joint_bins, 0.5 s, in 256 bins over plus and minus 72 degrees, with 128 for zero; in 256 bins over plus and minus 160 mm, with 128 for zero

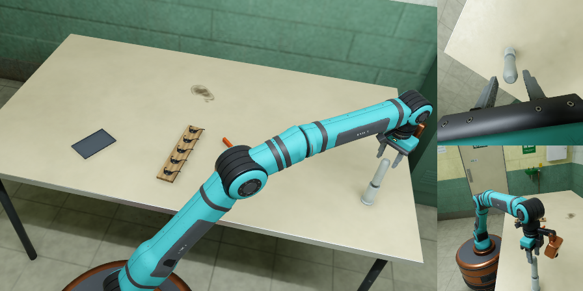R joints 32 32 53 0 94 -19, 826 -481 222, 1 -1 -100, 22 97 0, 48. Base. Camera -300 -555 1199, 59 39 -71, 60 -80 5

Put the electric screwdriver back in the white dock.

128 129 122 128 133 128 111 128 128 128
